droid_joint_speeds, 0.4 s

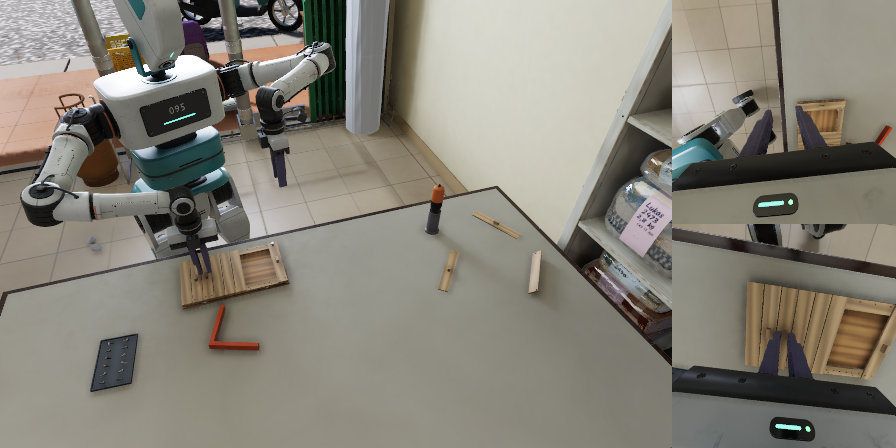R joints 84 37 -101 107 -99 78 95, 418 -137 815, 0 0 -100, 39 92 1, 14. L joints 111 44 -100 114 -74 89 141, 400 171 993, 1 0 -100, 95 -31 0, 43. Torso joints 346. Base. Camera 1353 -382 1761, -58 47 -66, 64 77 -2

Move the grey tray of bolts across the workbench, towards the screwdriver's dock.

[0.08, 0.03, 0.06, 0.05, 0.09, 0.09, 0.00, 0.89, 0.00, 0.00, 0.00, 0.00, 0.00, 0.00, 0.00, 0.66, 0.000, 0.000, 0.000, 0.000]
